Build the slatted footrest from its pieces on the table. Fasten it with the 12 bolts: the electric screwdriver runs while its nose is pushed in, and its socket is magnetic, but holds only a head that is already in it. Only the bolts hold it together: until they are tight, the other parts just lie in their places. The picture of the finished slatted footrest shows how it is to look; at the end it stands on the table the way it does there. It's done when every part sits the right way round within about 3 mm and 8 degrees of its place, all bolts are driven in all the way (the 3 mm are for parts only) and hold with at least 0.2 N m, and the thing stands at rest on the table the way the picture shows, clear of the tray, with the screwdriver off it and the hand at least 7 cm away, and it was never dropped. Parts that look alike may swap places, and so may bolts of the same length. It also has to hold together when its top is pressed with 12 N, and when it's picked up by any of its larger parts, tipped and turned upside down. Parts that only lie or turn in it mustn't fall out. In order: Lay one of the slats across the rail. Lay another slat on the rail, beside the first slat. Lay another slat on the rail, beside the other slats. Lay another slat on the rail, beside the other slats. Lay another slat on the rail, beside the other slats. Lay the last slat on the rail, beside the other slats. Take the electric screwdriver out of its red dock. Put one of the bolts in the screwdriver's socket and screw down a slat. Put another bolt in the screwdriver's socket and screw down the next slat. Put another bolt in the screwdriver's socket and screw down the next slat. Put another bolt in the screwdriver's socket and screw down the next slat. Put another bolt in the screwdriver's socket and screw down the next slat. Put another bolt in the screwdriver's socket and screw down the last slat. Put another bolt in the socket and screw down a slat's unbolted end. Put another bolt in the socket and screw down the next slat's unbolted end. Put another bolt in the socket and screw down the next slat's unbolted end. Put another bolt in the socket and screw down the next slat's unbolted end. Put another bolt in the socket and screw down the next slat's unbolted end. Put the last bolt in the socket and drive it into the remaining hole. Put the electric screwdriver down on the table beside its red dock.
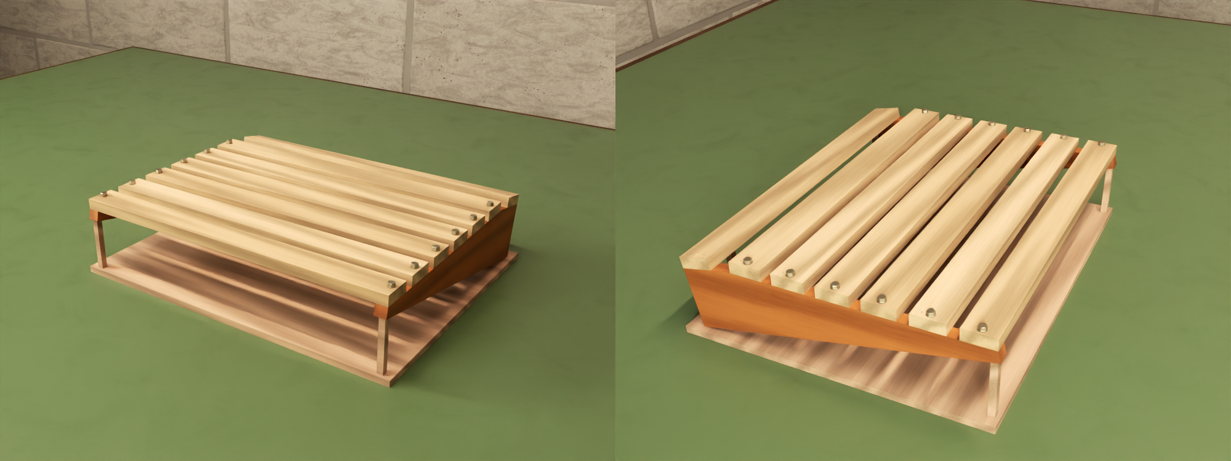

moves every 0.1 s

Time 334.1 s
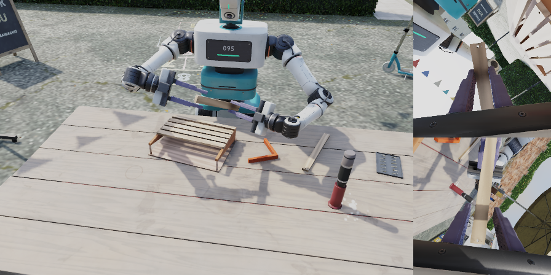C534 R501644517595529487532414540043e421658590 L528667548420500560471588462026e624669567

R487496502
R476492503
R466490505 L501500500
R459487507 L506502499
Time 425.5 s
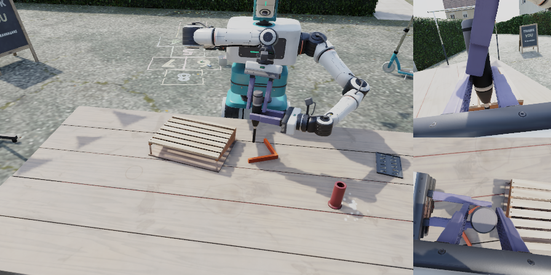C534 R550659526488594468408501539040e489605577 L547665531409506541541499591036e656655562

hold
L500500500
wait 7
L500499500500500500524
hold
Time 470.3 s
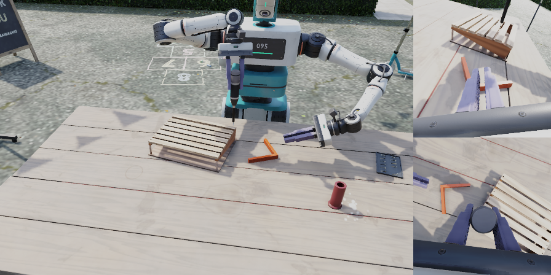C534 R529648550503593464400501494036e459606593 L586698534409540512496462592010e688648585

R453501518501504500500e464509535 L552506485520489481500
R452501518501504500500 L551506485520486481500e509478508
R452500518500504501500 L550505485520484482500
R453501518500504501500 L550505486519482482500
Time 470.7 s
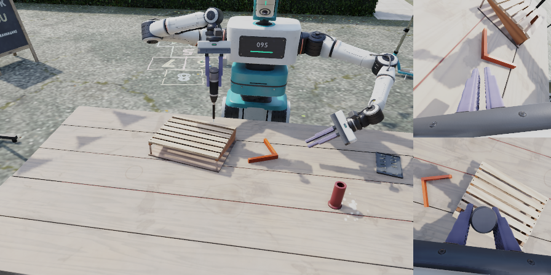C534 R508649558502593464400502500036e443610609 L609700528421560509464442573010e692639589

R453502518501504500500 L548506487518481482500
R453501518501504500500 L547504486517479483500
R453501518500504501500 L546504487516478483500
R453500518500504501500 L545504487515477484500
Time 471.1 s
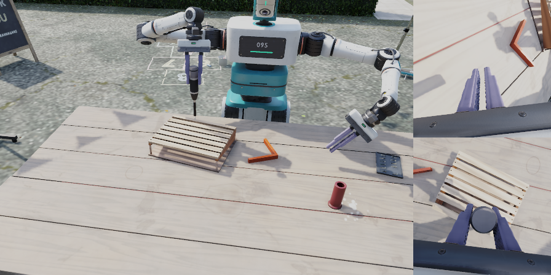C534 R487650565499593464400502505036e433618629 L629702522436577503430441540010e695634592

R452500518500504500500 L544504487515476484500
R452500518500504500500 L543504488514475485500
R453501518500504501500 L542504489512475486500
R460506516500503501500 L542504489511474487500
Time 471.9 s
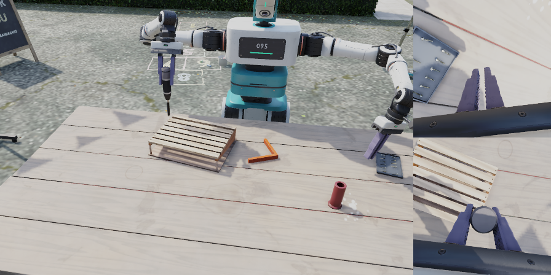C534 R459657575496593464401501513036e431629659 L666705513472596496415473455010e694629591

L539502490507472488500
L537502491507472488500
L536503491506472488500
L533508492505474489500
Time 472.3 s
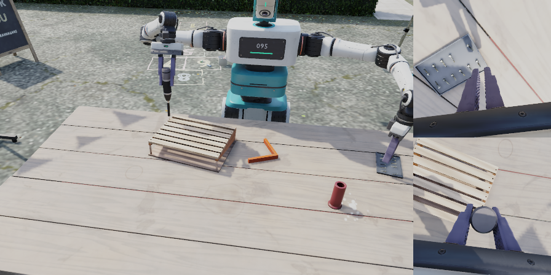C534 R460657575496593464401501513036e431629659 L680706509488599497434490425010e691628586

L528515494505479491500
L517517496503488495500
L507514498501495498500
L502508500
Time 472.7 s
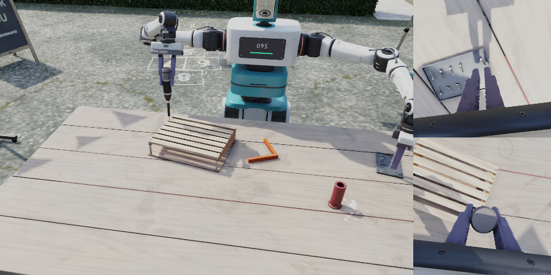C534 R460657575496593464401501513036e431629659 L688712508497600501452500412010e688629581

hold
hold
hold
hold
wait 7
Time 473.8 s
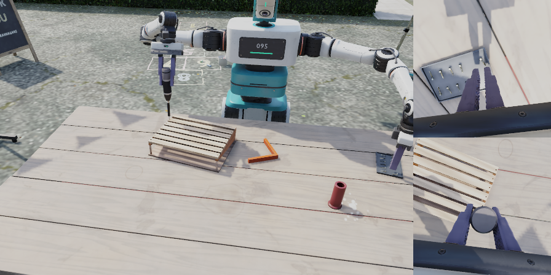C534 R460657575496593464401501513036e431629659 L688713508497600501451499413010e688630581

hold
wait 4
R500500502
R500501504
R500501505
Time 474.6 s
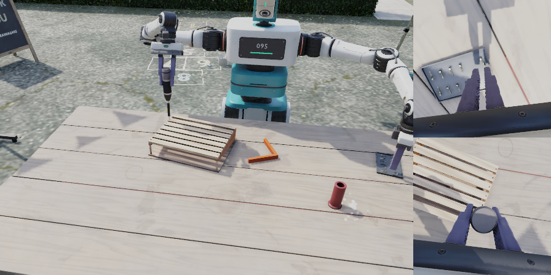C534 R460657576496593464401501513036e431629660 L688713508497600501451499413010e688630581

R501501505
R501501505
R500501505
R500501502
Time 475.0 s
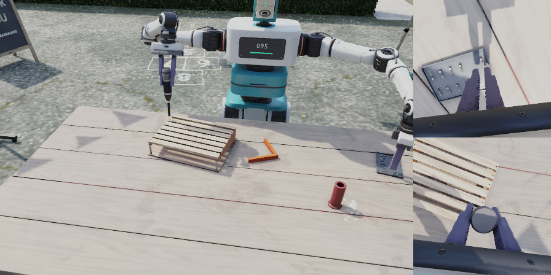C534 R460658578496593464401501513036e432630663 L688713508497600501451499413010e688630581

R500501500
R501501501
R501500503
R500500502
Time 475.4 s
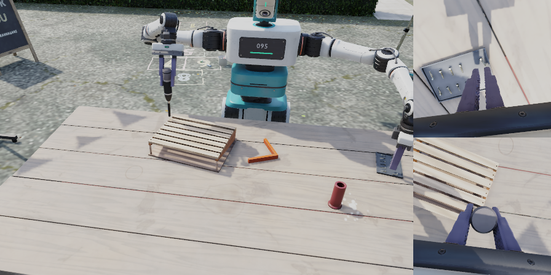C534 R460659578496593464401501513036e432630664 L688713508497600501451499413010e688630581

R498500500501500499500
R500499498
R503499500
R501499501
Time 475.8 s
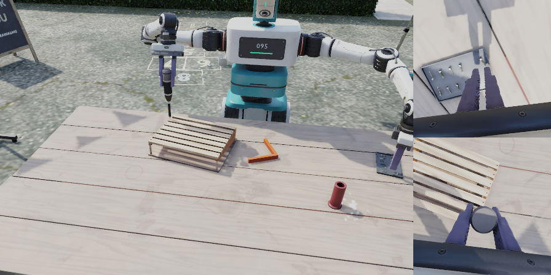C534 R460659578497594465401501513036e432630663 L688713508497600501451499413010e688630581

R498499502 L500500500
R499499500
R502499498
R502499499
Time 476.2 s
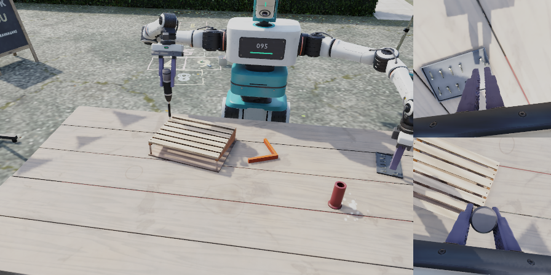C534 R460659578497594465401501513036e432630663 L688713508497600501451499413010e688630581

R500499503
hold
R500500500
R500502498
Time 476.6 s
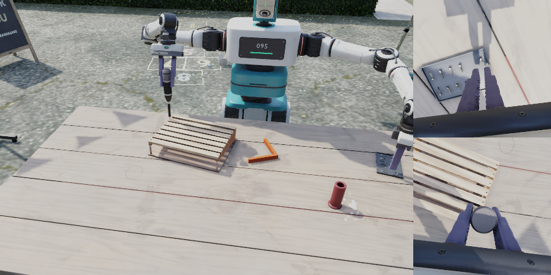C534 R460660578497594465401502513036e432630664 L688713508497600501451499413010e688630581

R500503499
R500503500
R500503501
R500503500
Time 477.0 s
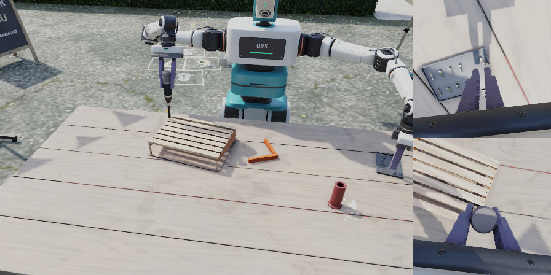C534 R460661578497593465401501513036e432630665 L688713508497600501451499413010e688630581

R501504500
R500505500
R500498500
hold
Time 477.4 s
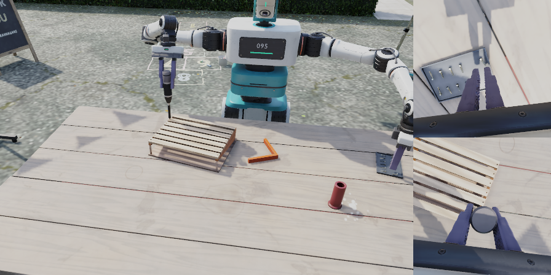C534 R460661578497594465401501513036e432630665 L688713508497600501451499413010e688630581

hold
hold
hold
R500500500
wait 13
R500501499
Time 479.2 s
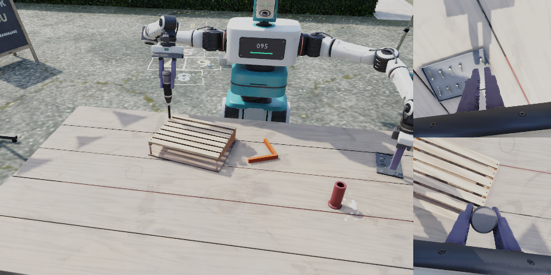C534 R460661578497594465401501513036e432630665 L688713508497600501451499413010e688630581

R500503498
R501504498
R503503500
R502503502
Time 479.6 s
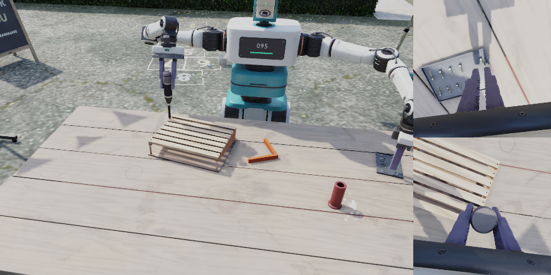C534 R460662578496594465401500513036e432630664 L688713508497600501451499413010e688630581

R500503504
R498503502
R497504499
R498504498
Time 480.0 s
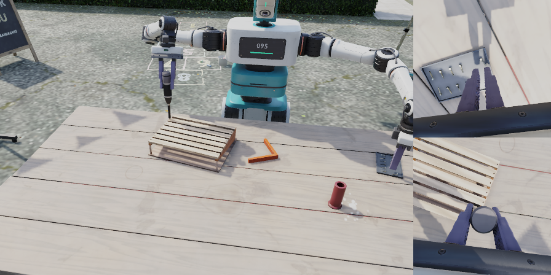C534 R459662578497593464401502513036e432630666 L688713508497600501451499413010e688630581

R501504499
hold
hold
hold
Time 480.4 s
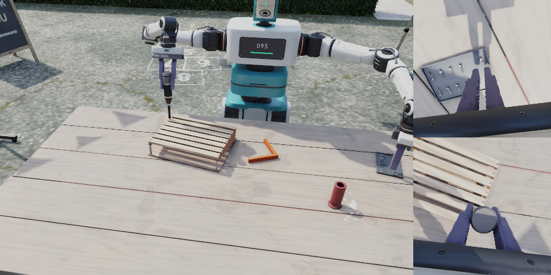C534 R460663578497593465401501513036e432630665 L688713508497600501451499413010e688630581

hold
hold
Re502491507
R500504500 L500500500500500500505
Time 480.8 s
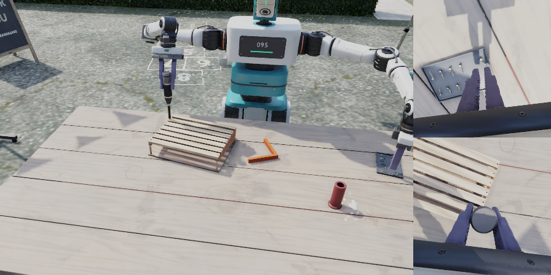C534 R460662578497593465401501513036e432629666 L688712508497600501451499413010e687629581

R500505500 L502502498500502500500
L506505496500505500500
R501504500 L510507493500508500496
L514509492500510500500
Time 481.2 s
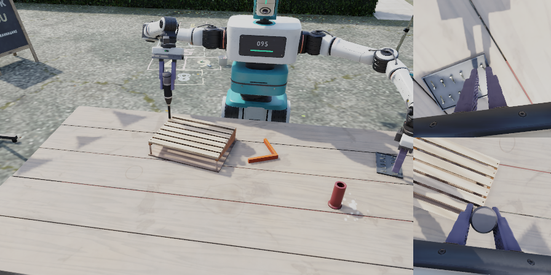C534 R460663578496593465401501513036e433628667 L692715506497600501444499417015e686629578

R500504500 L510510493499508499500
R500504500 L504509496499504499507
L501506500
L501503502
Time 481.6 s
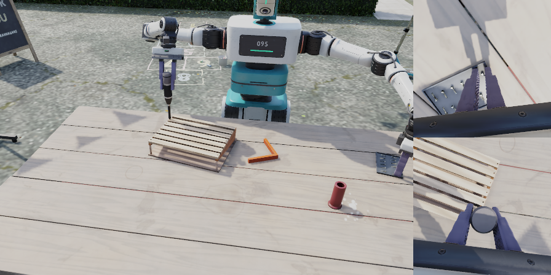C534 R460663578496593465401501513036e433628667 L694718505498600501439499421012e684631576

R500505500 L501501505
L500500508
L501500506
hold
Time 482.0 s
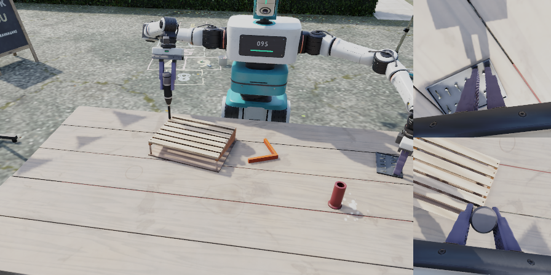C534 R460663578497593465401501513036e433628667 L694718507498600501439499421012e686631579

L500502500
R500505500 L500505500500500500488
hold
L500505500501500500500
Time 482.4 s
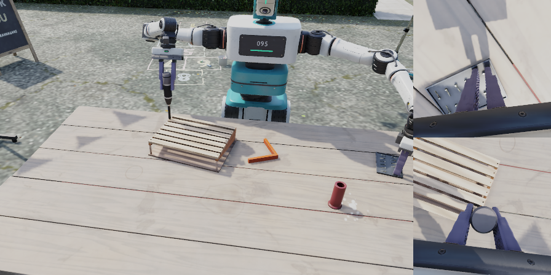C534 R460664578497593464401502513036e433628667 L694718507497600500439499421012e686631579

hold
hold
hold
hold
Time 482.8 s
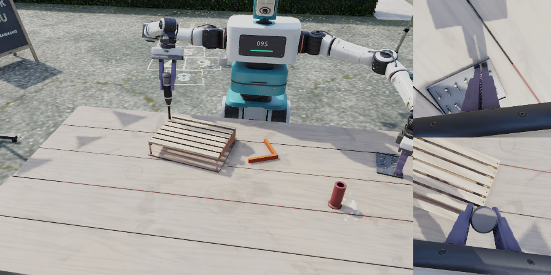C534 R460664578497593464401502513036e433628667 L694718507497600501439499421003e686631579

hold
L500505501500500500514
R501504500 L500505501500500500509
R501505500
